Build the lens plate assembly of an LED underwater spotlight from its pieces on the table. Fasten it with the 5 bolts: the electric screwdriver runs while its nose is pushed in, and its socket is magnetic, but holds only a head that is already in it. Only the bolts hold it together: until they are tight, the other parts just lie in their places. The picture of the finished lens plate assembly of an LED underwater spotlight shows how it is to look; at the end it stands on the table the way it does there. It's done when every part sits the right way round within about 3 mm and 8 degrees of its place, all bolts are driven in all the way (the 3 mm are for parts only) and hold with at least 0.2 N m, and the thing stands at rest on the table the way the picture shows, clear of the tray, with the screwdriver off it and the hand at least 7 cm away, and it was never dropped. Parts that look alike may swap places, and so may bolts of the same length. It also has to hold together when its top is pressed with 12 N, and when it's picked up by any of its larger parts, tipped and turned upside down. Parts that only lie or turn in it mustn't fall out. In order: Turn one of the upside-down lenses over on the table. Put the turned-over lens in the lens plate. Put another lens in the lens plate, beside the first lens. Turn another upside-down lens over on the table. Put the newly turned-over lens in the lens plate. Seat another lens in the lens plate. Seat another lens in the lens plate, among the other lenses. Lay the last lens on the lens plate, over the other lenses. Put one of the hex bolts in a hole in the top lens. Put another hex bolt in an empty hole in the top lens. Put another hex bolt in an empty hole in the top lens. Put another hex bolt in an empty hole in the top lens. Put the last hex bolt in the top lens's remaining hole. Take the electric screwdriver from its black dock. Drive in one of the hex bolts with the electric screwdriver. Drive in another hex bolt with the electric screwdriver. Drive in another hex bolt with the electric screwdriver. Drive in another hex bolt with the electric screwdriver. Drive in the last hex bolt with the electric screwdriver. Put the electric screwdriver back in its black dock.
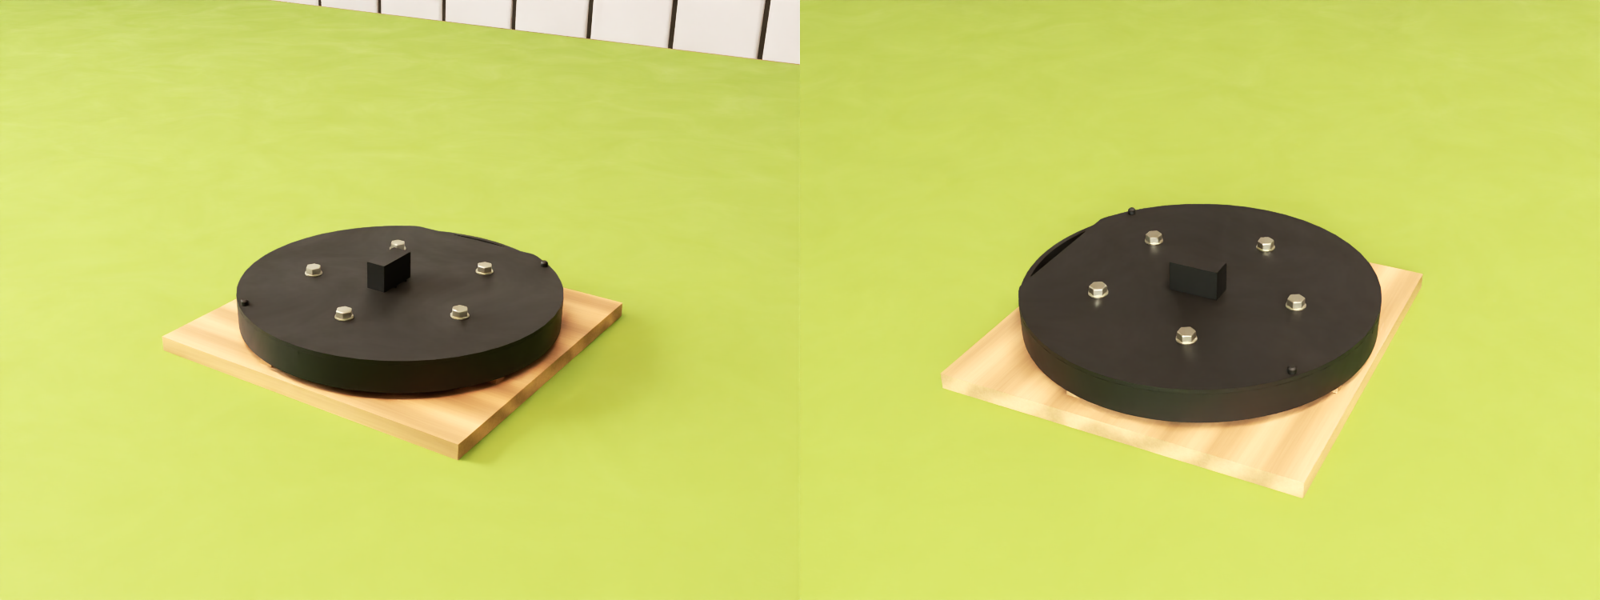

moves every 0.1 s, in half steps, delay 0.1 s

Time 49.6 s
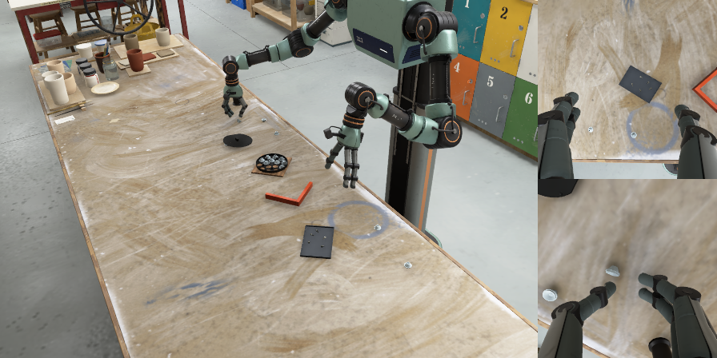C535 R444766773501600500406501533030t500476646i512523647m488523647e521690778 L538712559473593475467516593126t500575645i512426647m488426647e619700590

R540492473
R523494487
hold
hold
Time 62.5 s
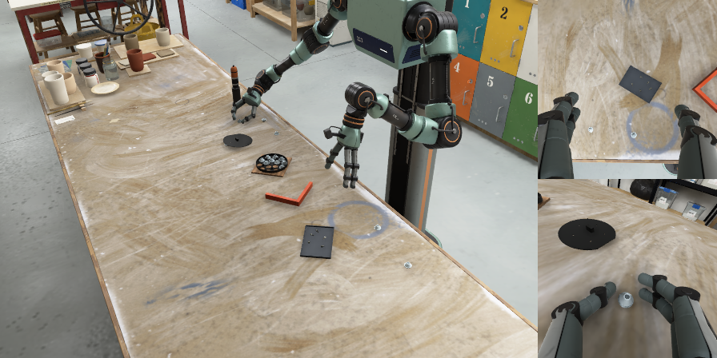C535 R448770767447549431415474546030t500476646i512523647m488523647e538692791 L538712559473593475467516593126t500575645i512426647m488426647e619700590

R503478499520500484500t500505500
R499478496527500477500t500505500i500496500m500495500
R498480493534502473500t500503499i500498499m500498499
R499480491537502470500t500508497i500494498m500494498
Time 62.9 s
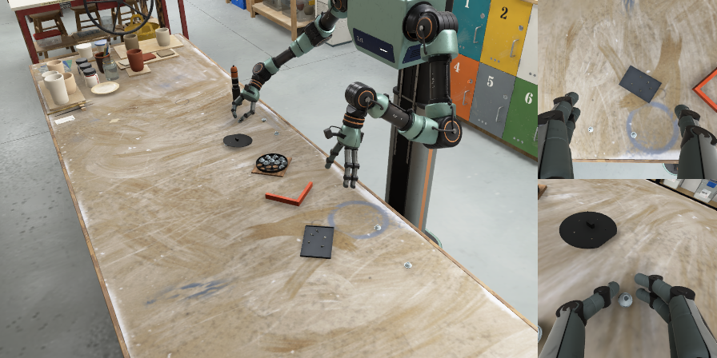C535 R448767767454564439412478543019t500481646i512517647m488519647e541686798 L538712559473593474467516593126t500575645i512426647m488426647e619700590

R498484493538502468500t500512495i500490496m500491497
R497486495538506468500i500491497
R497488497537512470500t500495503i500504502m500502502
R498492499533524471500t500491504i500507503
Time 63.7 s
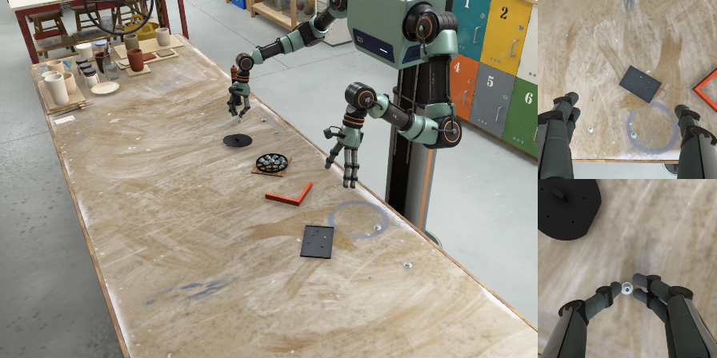C535 R447764766481597482418494558014t500483645i512515647m488515647e533686794 L538712559473593475467516593126t500575645i512426647m488426647e619700590

R499504504504564480500
R501504504503566480500
R499502504502564482500
R499502502499558483500
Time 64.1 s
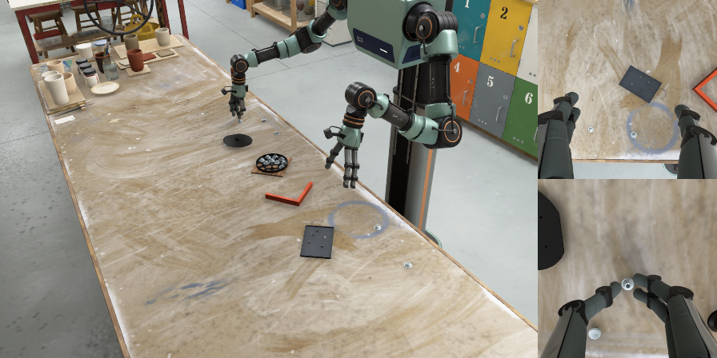C535 R447765768490599494452501588015t500483645i512516647m488515647e529690787 L538712559473593475467516593126t500575645i512426647m488426647e619700590

R501502503499552485500
R501502503497540489500
R501500503498526493500
R501498503499514496500
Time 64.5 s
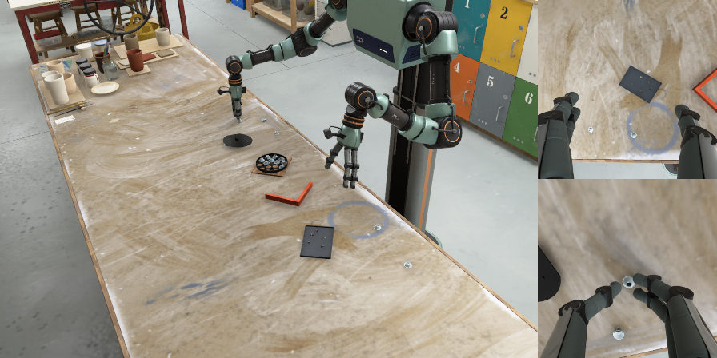C535 R446766768498600495488505599015t500483645i512516647m488515647e525691781 L538712559473593475467516593126t500575645i512426647m488426647e619700590

hold
hold
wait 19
R502500501
R504504499
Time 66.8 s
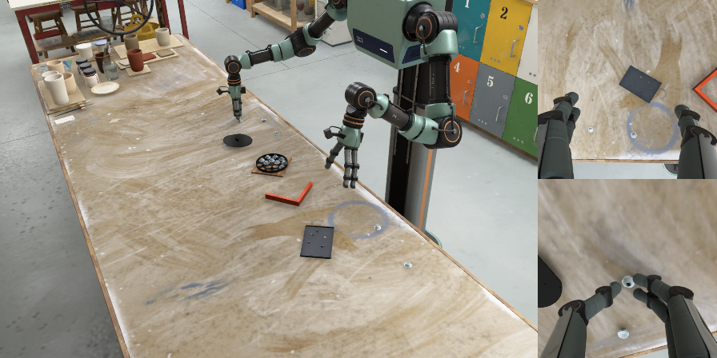C535 R446766768500600495494505600015t500483645i512516647m488515647e524691781 L538712559473593475467516593126t500575645i512426647m488426647e619700590

R504512499
R504518499
R503520499
R502516501
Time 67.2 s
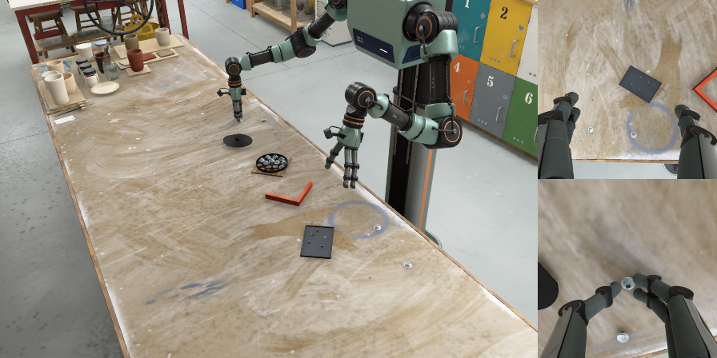C535 R447769768500600495494505600015t500483645i512516647m488515647e524691779 L538712559473593475467516593126t500575645i512426647m488426647e619700590

R502510501
R502506501
hold
Rm500501500
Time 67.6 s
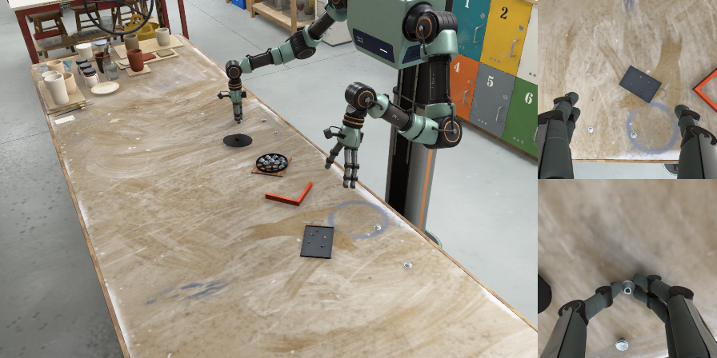C535 R447772768500600495494505600015t500483645i512516647m488515647e523692778 L538712559473593475467516593126t500575645i512426647m488426647e619700590

hold
hold
hold
hold
Rm500502500
hold
Ri500501500
Rm500500501
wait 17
Rm500500499
hold
hold
Rm500500501
Ri500499501m500500501
hold
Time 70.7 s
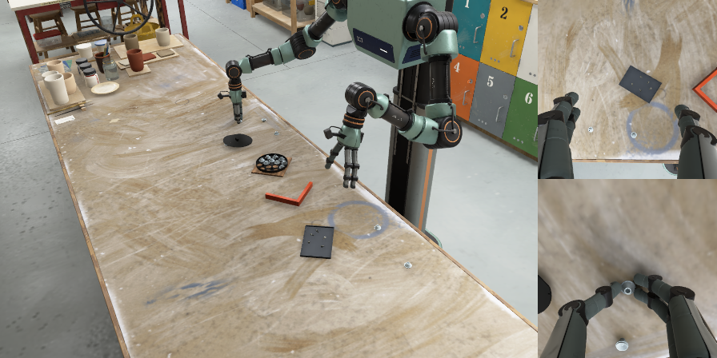C535 R447772768500600495494505600016t500483645i512516647m488516647e523692778 L538712559473593475467516593126t500575645i512426647m488426647e619700590

Rt500505500i500495500m500495500
Ri500495500
Rt500505500i500494500m500495500
Rt500499500i500495500m500501500
Rt500499500i500495500
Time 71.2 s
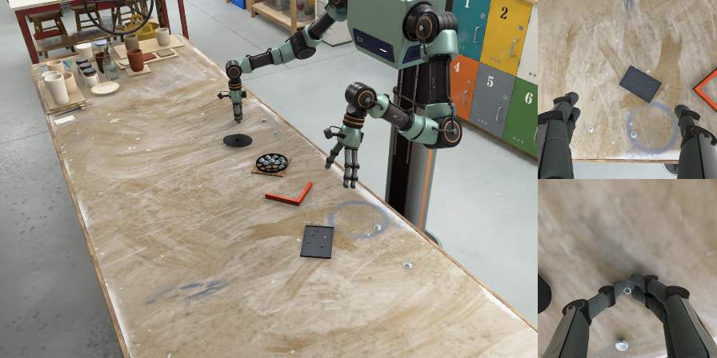C535 R447772768500600495494505600008t500487646i512511647m488513647e523692778 L538712559473593475467516593126t500575645i512426647m488426647e619700590

Ri500494500
Rt500501500i500497500m500499500
Rt500503499i500499499m500498500
hold
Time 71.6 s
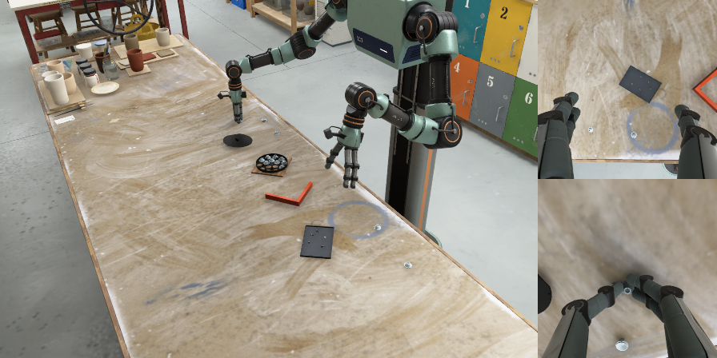C535 R447772768500600495494505600007t500486646i512507647m488514646e523692778 L538712559473593475467516593126t500575645i512426647m488426647e619700590

Rt500503499i500500499m500497499
hold
hold
hold
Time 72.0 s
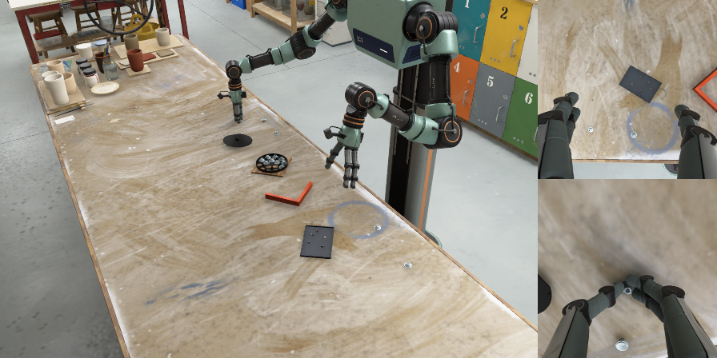C535 R447772768500600495494505600005t500487645i512506646m488513646e523692778 L538712559473593475467516593126t500575645i512426647m488426647e619700590

hold
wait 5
R502498501
R502492501
R502486501m500498500
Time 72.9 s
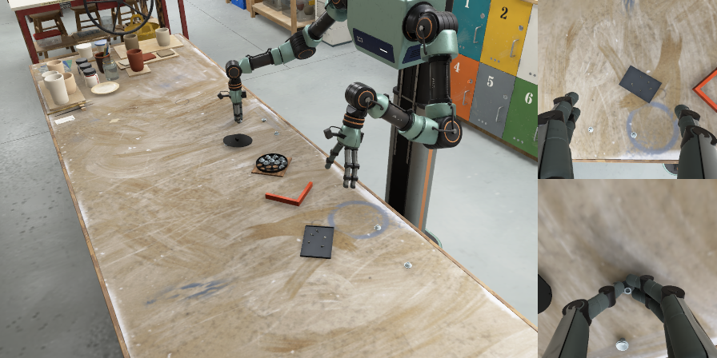C535 R447772768500600495494505600005t500487645i512506646m488513646e523692778 L538712559473593475467516593126t500575645i512426647m488426647e619700590

R502478501
R503470499499502502500
R502458494501502504500
R504450487502500507500
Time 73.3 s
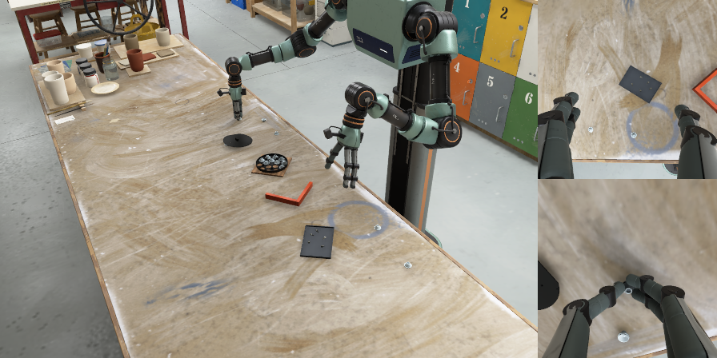C535 R447767768499600495494505600004t500488645i512506646m488513647e524691780 L538712559473593475467516593126t500575645i512426647m488426647e619700590

R504450468503500509500
R506460449504500512500
R505472428504500512500
R504484413504500512500
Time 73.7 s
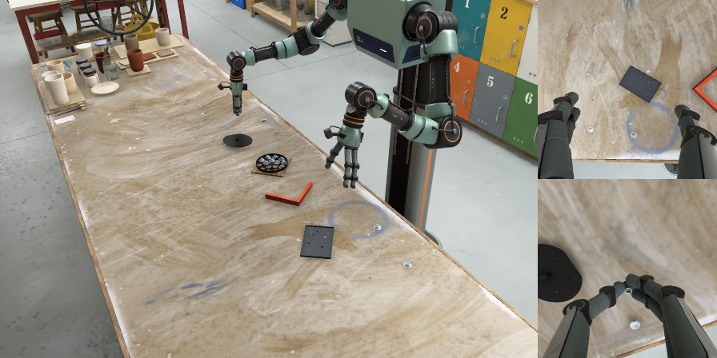C535 R447758761492600498494502600004t500488645i512506646m488513647e528691784 L538712559473593474467516593126t500575645i512426647m488426647e619700590

R504492400504500512500
R504496398504500512500
R506498399503500511500
R508500401504500512500
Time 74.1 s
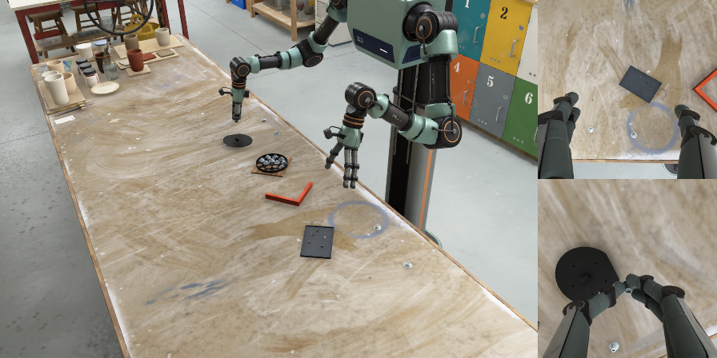C535 R447757740484599501494498600004t500488645i512506646m488513647e530699773 L538712559473593475467516593126t500575645i512426647m488426647e619700590

R505498403504500514500
R503498402504500514500
R503498402504500514500
R504500406504500512500
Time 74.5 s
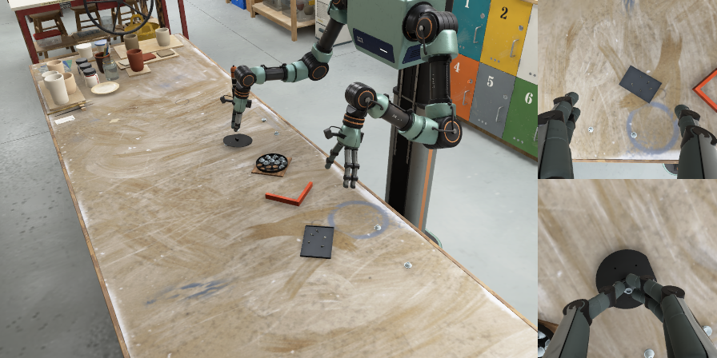C535 R448757720474597503495495600004t500488645i512506646m488513647e534707754 L538712559473593475467516593126t500575645i512426647m488426647e619700590

R505502415505500510500
R504500425503500509500
R503500446502500507500
R502498469501500504500
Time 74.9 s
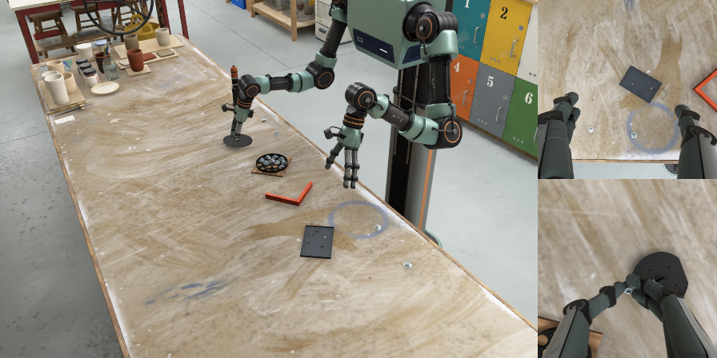C535 R448757703468594506495492600004t500488645i512506646m488513647e538709736 L538712559473593475467516593126t500575645i512426647m488426647e619700590

R503498486
hold
hold
hold
hold
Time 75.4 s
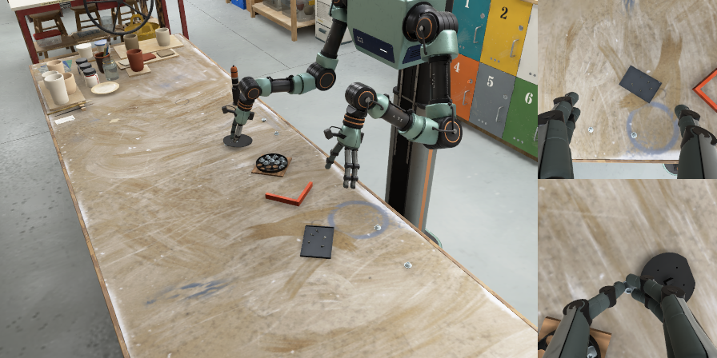C535 R448757700467594506495492600004t500488645i512506646m488513647e539709732 L538712559473593475467516593126t500575645i512426647m488426647e619700590

hold
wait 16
B499505500
B495517500
B491533500
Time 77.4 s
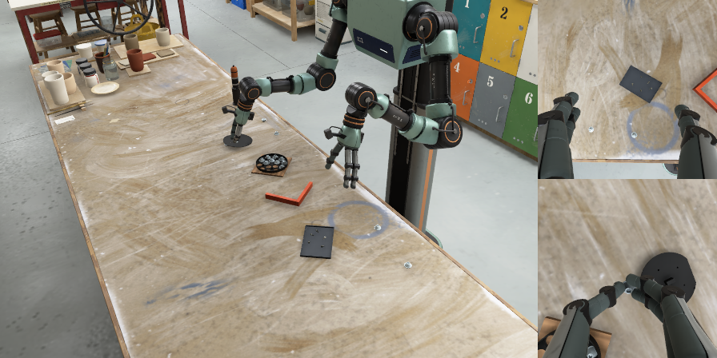C535 R449757699467594506495492600004t500488645i512506646m488513647e539709732 L538712559473593474467516593126t500575645i512426647m488426647e620700590

B488547500
B486555500
B485556500
B486552501
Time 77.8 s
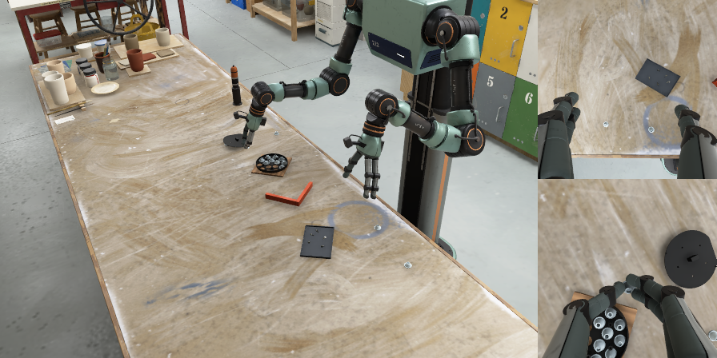C535 R463757683466594506495491600004t500488645i512506646m488513647e551709718 L553712543473593475467516593126t500575645i512426647m488426647e632699576

B489543501
B493530500
R496502507 B497513500
hold
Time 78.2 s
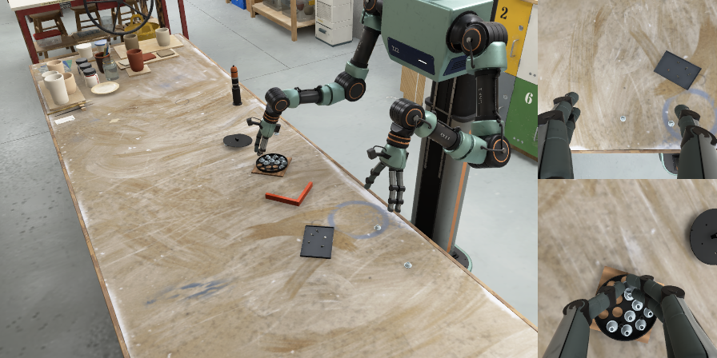C535 R474757671466594507495491599004t500488645i512506646m488513647e563709704 L564713530473593475467515593126t500575645i512426647m488426647e644700563

hold
hold
hold
hold
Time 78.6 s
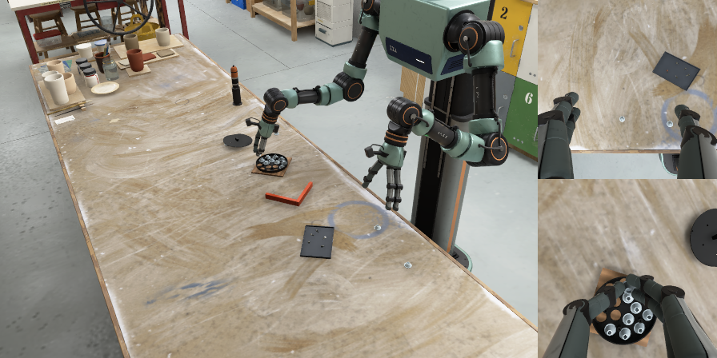C535 R473757672467594506495492600004t500488645i512506646m488513647e563709704 L563712532473593474467516593126t500575645i512426647m488426647e644700563

hold
hold
hold
hold
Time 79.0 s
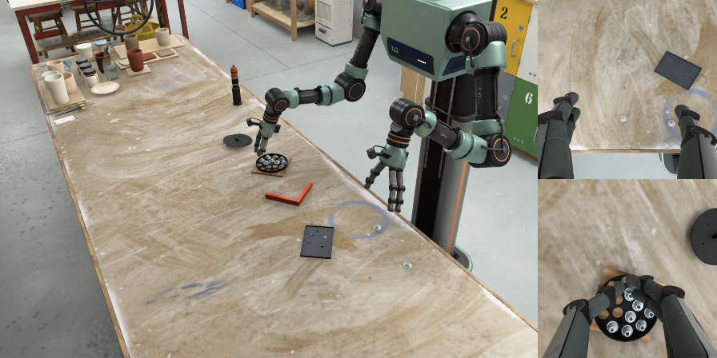C535 R474757671467594506495491600004t500488645i512506646m488513647e564709704 L564712531473593475467516593126t500575645i512426647m488426647e645700562

hold
hold
hold
hold
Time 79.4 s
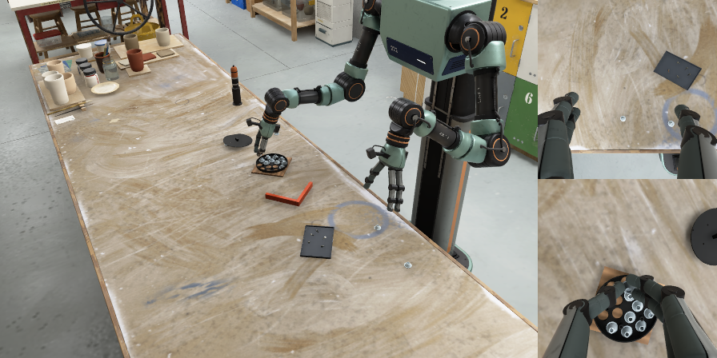C535 R474757671467594506495492600004t500488645i512506646m488513647e564709704 L563712531473593475467516593126t500575645i512426647m488426647e645700562

hold
R501500503
R501504503
R499510502
R499514504
R497516503
